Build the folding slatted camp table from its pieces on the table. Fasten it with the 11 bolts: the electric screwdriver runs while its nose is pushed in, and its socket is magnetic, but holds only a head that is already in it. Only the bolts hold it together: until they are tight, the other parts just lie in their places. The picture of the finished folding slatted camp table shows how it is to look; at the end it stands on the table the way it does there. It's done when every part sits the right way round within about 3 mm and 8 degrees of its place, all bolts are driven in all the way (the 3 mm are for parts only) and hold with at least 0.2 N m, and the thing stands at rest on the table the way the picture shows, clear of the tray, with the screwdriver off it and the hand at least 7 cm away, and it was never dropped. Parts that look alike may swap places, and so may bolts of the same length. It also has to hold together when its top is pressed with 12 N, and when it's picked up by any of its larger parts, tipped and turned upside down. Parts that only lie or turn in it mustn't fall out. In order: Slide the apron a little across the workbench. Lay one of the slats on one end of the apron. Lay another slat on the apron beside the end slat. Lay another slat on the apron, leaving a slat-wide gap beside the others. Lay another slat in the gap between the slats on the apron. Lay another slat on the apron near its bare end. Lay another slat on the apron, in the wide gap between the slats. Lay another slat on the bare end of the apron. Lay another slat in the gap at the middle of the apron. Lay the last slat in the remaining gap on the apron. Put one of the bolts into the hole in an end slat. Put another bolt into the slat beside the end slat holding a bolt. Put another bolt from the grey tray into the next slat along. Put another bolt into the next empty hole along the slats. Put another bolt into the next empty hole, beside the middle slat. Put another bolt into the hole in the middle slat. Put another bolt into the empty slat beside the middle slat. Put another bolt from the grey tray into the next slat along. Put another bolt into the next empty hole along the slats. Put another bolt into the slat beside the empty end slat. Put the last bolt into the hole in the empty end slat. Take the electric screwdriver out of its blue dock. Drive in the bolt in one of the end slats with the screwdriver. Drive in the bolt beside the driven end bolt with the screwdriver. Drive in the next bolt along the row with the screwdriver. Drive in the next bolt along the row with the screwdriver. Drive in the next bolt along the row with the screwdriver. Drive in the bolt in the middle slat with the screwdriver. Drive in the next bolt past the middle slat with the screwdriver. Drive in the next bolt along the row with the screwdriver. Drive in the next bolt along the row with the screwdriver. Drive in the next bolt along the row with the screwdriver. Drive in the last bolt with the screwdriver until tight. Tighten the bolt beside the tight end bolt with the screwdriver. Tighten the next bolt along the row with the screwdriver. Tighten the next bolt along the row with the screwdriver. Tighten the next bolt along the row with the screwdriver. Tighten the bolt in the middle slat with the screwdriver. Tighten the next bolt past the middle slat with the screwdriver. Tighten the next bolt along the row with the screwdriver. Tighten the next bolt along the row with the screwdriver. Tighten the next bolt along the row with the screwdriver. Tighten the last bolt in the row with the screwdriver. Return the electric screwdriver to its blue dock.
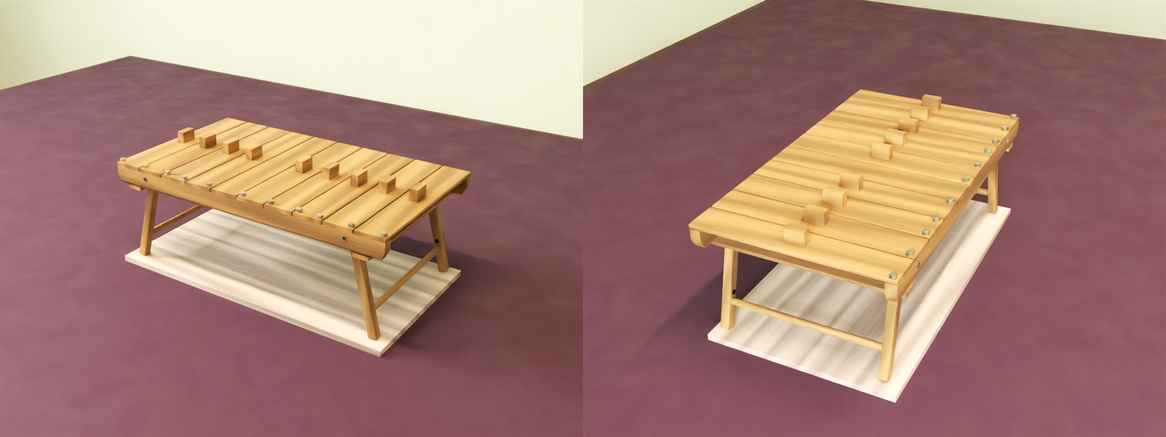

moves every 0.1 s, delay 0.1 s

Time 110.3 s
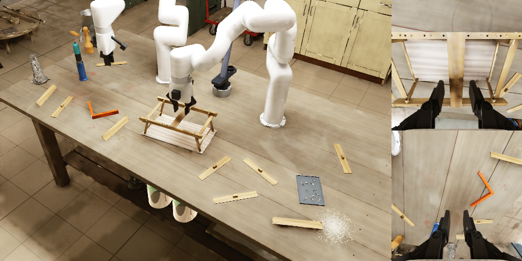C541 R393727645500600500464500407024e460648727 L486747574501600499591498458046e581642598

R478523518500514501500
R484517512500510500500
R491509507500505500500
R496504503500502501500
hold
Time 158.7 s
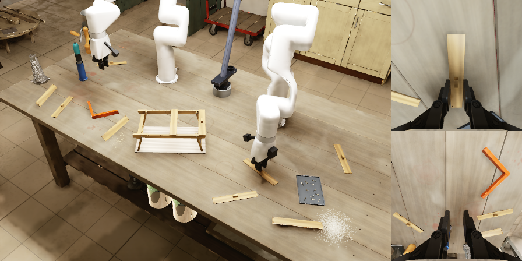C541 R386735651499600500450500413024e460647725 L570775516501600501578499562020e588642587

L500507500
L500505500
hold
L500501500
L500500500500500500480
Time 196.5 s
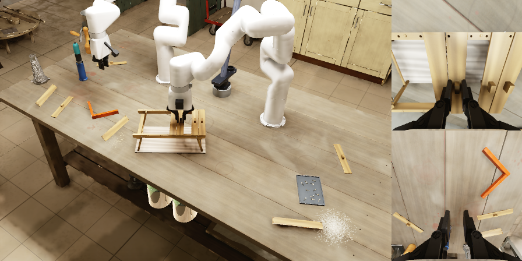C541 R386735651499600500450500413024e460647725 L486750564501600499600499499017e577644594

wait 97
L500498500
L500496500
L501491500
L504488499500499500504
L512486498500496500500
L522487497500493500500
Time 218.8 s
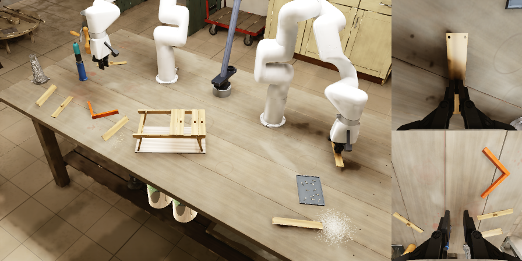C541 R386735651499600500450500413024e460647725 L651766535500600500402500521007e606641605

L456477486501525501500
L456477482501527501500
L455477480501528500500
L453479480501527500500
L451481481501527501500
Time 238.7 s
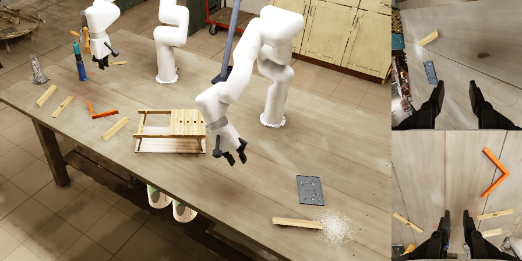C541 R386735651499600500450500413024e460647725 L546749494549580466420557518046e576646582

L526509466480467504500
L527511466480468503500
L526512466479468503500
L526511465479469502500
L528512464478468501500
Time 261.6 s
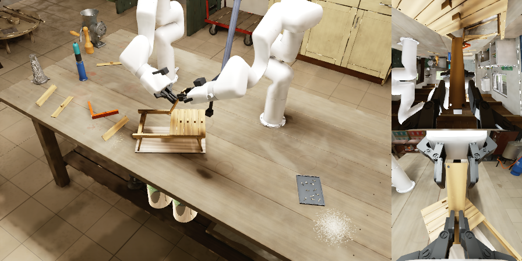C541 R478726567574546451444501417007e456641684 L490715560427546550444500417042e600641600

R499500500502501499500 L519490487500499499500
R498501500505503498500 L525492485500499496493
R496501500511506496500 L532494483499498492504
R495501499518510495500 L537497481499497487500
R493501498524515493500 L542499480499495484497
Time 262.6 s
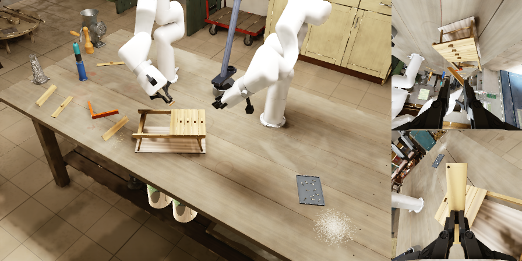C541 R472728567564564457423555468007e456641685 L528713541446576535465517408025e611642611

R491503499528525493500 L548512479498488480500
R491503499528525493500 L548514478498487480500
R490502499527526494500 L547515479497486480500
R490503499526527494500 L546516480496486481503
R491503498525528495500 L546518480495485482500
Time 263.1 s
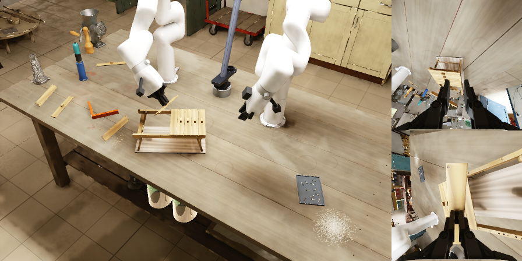C541 R467729567554576464431565533007e457641683 L553720530467592521494520402025e610643615

R490504499524529496500 L545520480495484483500
R490504499523530496500 L544521480494484483500
R491504499522530497500 L544522480494485484495
R491505499522531497500 L541522481493485485500
R490504498521532498500 L536520484493487487500
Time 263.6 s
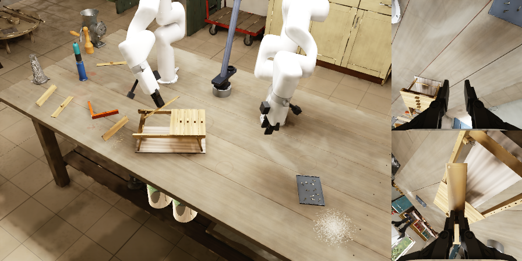C541 R463731566542586472467544584007e460642680 L576731520490599506525508404023e607643617

R489505499520533498500e510502491 L527516488494490490500
R490505499519534499500 L520511491496493493500
R490506500518534500500 L509506496498497496500
R491505499517534500500 L504502498
R491506499516535501500
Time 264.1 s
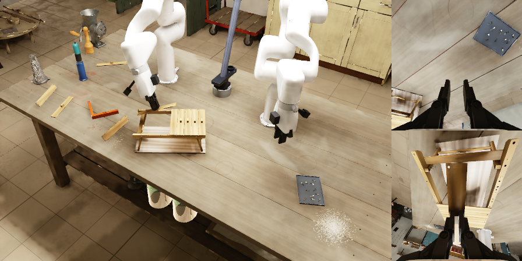C541 R458734566529594480524513596007e465643675 L585735517500600500536500407024e605642617

R490506499515535502500e517505488
R490507500514535502500
R490506499512535503500
R489507499512536504500
R492506499511535504500e523510485
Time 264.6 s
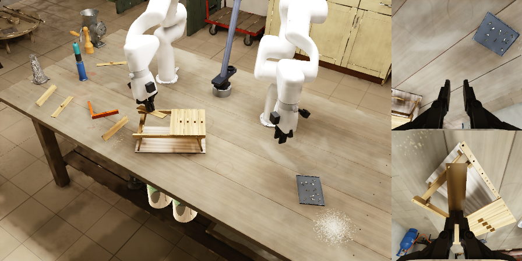C541 R453737565515598489577495564007e473646669 L585735517500600500536500407024e605642617

R490507499509536505500
R490507499508536506500
R491509499507532506500
R493510499506527505500
R494512499504519503500
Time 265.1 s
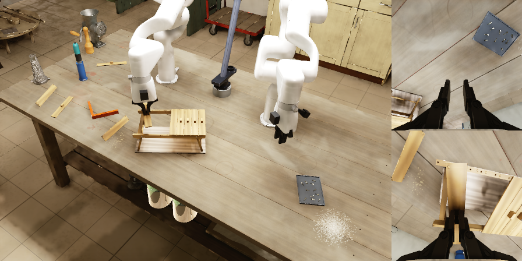C541 R448741565502600498599498511007e484652662 L585735517500600500536500407024e605642617

R497513500502512502500
R498512500501505501500
R500508500
R500504500
hold
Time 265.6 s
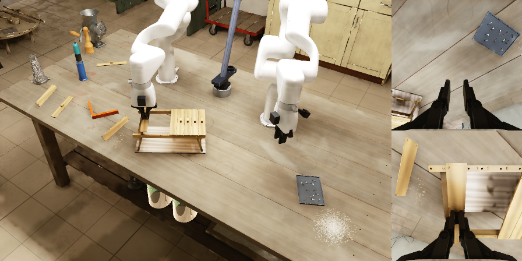C541 R447746564500600500600500500007e487655659 L585735517500600500536500407024e605642617

R500501500
hold
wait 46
R500502499
R500504499
R499505499
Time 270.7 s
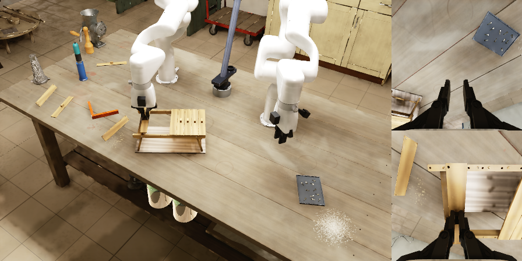C541 R447747564500600500600500500007e487655658 L585735517500600500536500407024e605642617

R499504499
R500504500
R501504500
R500503500
hold
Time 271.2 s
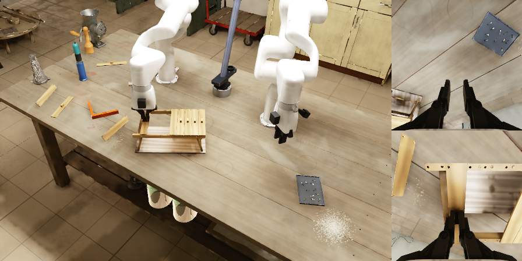C541 R447749564500600500600500500007e487656658 L585735517500600500536500407024e605642617

R500501500
R500501500501501500515
R500501500501500500510
R500500500500500500500
hold
hold
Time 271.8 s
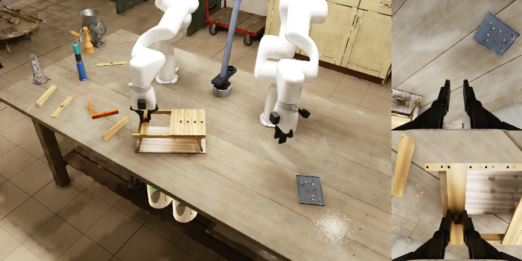C541 R447749564500600501600500499017e487656657 L585735517500600500536500407024e605642617

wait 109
R500499500
R500496500
R499492500500499500500
R497489501500498500500
R492487504500495500505
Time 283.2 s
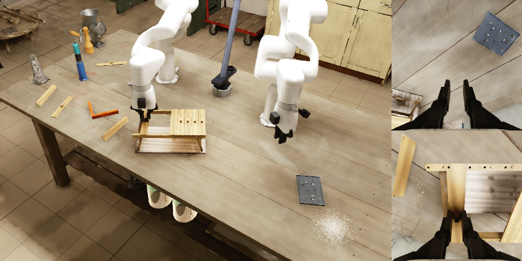C541 R447747564500600500600500500017e486655658 L585735517500600500536500407024e605642617

R484487508500489500500
R474490514500481500500
R463495521500474500497
R457499525500469500500e478488510
R454501526500468499500
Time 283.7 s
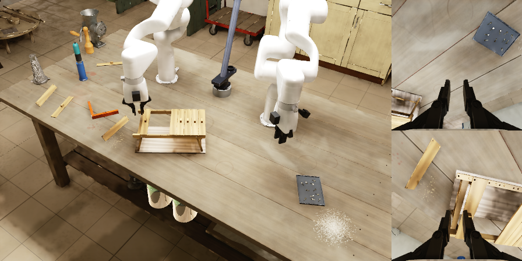C541 R434742571500600500595500530021e478650663 L585735517500600500536500407024e605642617

R454502525500467500500
R451502526500468500500
R455504525500467500500
R454504524500468500500
R453504524500468500503
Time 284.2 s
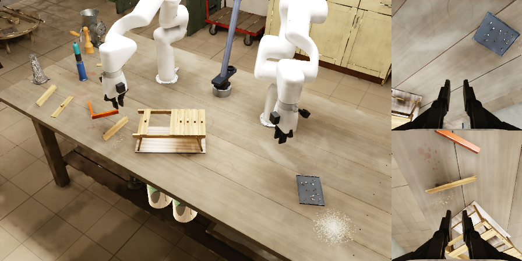C541 R410744584501600500563499578020e466646666 L585735517500600500536500407024e605642617

R454506525500467500500
R454507525500467500504
R454509526500468500500
R454509525499468500500
R454511526499468500500
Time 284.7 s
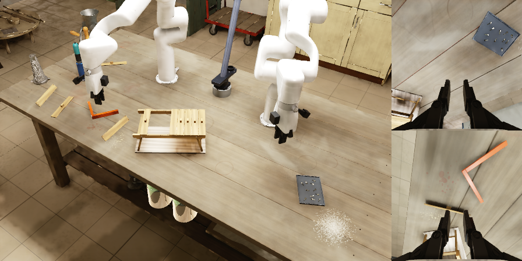C541 R386748597501600501510499600024e458647663 L585735517500600499536500407024e605642617

R454511525499467501500e484508487
R454513526500467500500
R453514526500467500500
R454514526500468500500
R457515523499467500500
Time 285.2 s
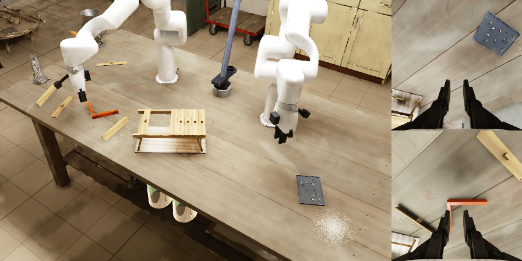C541 R362754611501600501453499589024e447653656 L585735517500600499536500407024e605642617

R455515524499467501500
R455517526499467501500
R458516523499467500500
R460517522500469500500
R466517519500475500500
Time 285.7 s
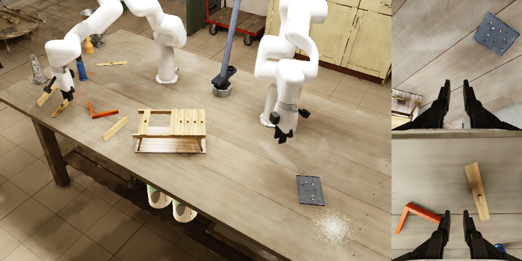C541 R339762622501600501412500547024e430660654 L585735517500600500536500407024e605642617

R477517512499481500500
R485516509499488501500
R492513504499494501500
R498509499
R499505501
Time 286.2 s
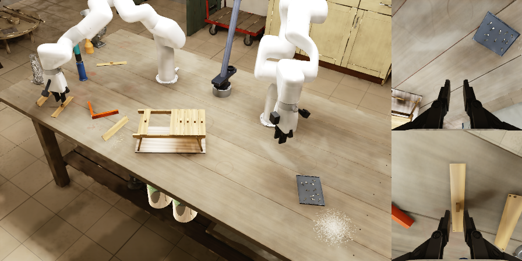C541 R330770627500600500403500524024e423665654 L585735517500600500536500407024e605642617

hold
hold
hold
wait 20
R500500500500500500503
R500504500500500500503e501503496
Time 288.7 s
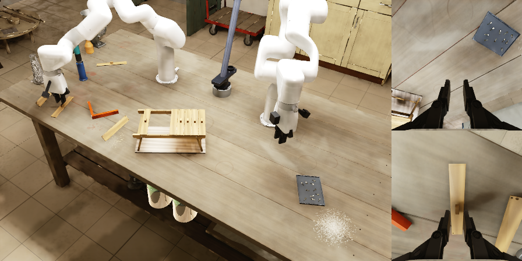C541 R330771627500600500403500525024e423665654 L585735517500600500536500407024e605642617

R500509500500500500497
R500513500
R499511500500500500496
R499509500
R500506499
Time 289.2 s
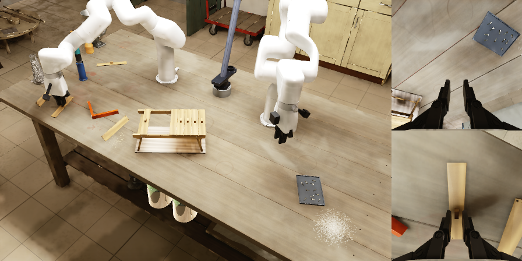C541 R330775627500600500403500525020e422668652 L585735517500600500536500407024e605642617

R500505501
R500503501
R500502500
hold
R500500500500500500480
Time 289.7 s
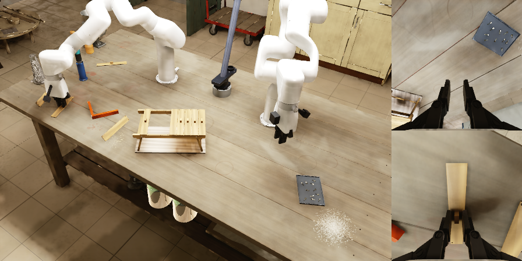C541 R330777627500600500403500525020e422668652 L585735517500600500536500407024e605642617

hold
hold
hold
hold
hold
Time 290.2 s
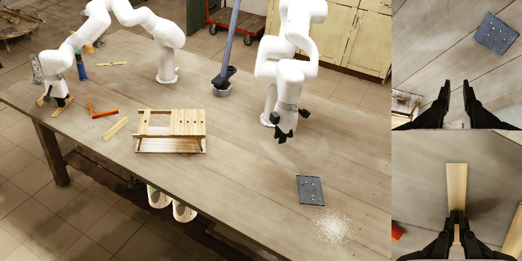C541 R330777627500600500403500525008e422668652 L585735517500600500536500407024e605642617

hold
hold
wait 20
R500498500
R500495500
R502489499
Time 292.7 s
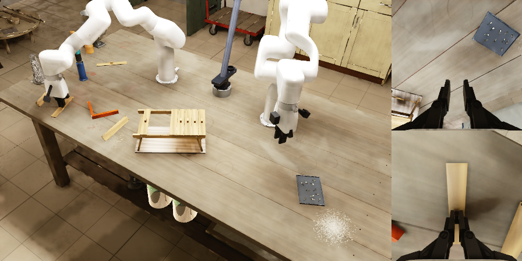C541 R330777627500600500403500525007e422668652 L585735517500600500536500407024e605642617

R505485498
R512481494
R520479490501500500500
R532477484
R540475480
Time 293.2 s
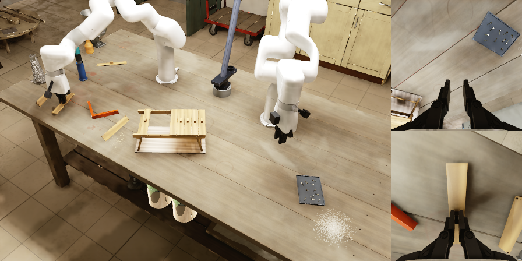C541 R336768624500600500403500524007e430661654 L585735517500600500536500407024e605642617

R544475479
R545476478500499500500
R545476477
R545476477501498499500
R545475477501498499500
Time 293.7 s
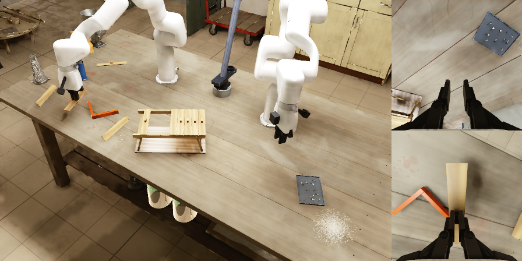C541 R359755613499600500403499524007e444650663 L585735517500600500536500407024e605642617

R545475478501498499500
R546476478500498500500
R547477477500497500500
R547480477500497500500
R548483476500497499500
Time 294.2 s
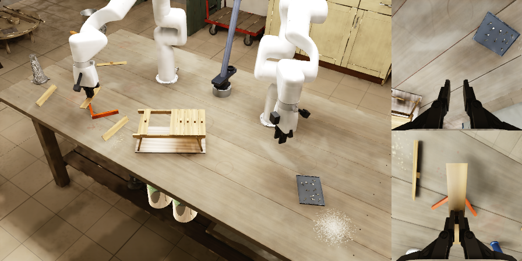C541 R382743602499600500402499519007e452644675 L585735517500600500536500407024e605642617

R548490477501496499500
R548494476500496500500
R550498476500496500500
R550501477500496499500
R551501475500496499500
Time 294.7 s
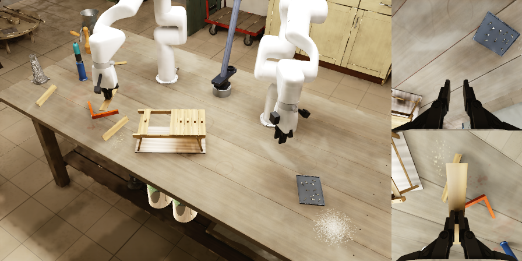C541 R407739590500600500401499513007e455642679 L585735517500600500536500407024e605642617

R549501475500496500500
R551502475500496500500
R550502476500496500500
R551502475500496500500
R550502475500496500500e514505484
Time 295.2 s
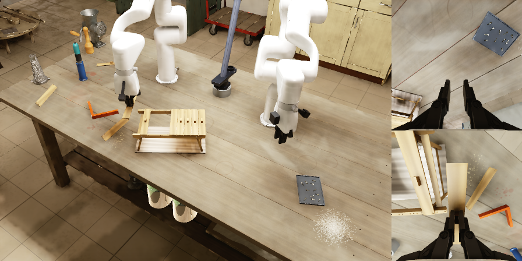C541 R433740577500600501400500506007e459643674 L585735517500600500536500407024e605642617

R549502475500497500500
R547502476500498500500
R542503479499498500500
R536507483
R522510489500499500500
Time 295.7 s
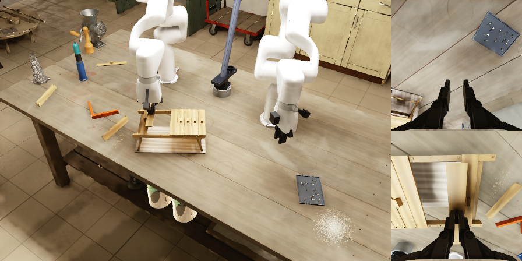C541 R457742566500600501400500501007e466647666 L585735517500600500536500407024e605642617

R512511493
R505511497
R501507499
R500504500
hold
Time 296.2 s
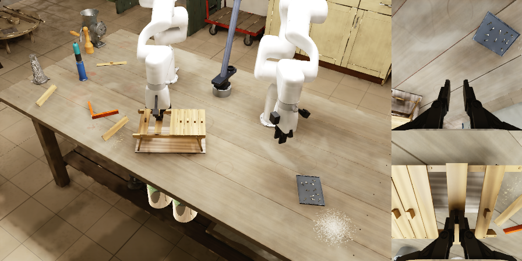C541 R462746563500600501400500501007e468648663 L585735517500600500536500407024e605642617

hold
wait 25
R500501501499500500500
R500502502
R500503502499500500500
R501504501
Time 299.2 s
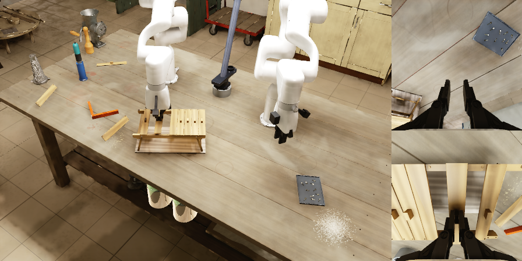C541 R462747564500600500400500501007e467648663 L585735517500600500536500407024e605642617

R501504501
R500504500
R500503500
hold
R500501500
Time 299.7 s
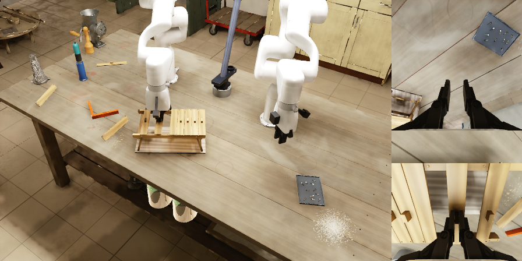C541 R462749564500600499400500501007e468648663 L585735517500600500536500407024e605642617

R500501499500500500515
R500501500500500500510
hold
hold
hold
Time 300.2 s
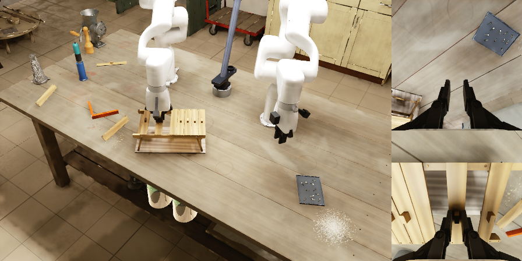C541 R462749564500600499400500501019e468648663 L585735517500600500536500407024e605642617

hold
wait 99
R500499500
R500497500
R499492501
R498488503499502500500
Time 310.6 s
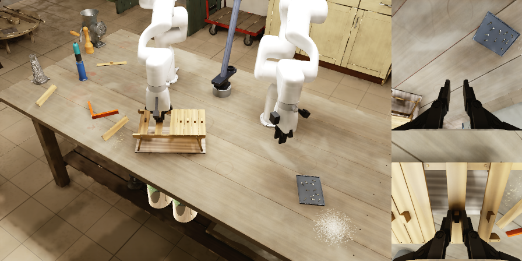C541 R462748564500600499400500501017e467648663 L585735517500600500536500407024e605642617

R495486509500506500504
R491489519500510500500
R485491530500516500500
R479496540500522499497
R476499546501526499500
